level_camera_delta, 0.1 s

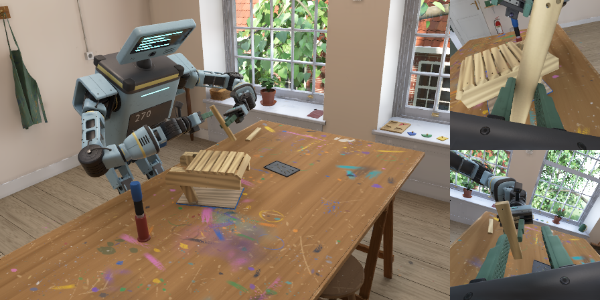R -112 551 1620, 62 4 78, 69 -50 -52, 46. L -34 635 1733, -54 26 -80, -69 41 60, 27. Base. Camera 868, -2 40 92, 100 6 0

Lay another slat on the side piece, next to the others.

R508500511503500498500 L490480457484505505473 B500500500
